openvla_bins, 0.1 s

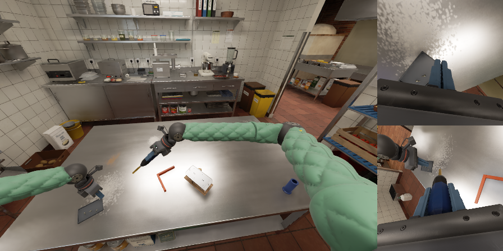R -193 161 638, -70 63 33, 40 -3 91, 32. L -474 379 678, 15 80 58, 88 16 -45, 2. Camera 1535, 0 -82 -58

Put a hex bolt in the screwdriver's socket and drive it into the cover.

128 128 128 128 128 128 52 136 122 130 122 104 103 1
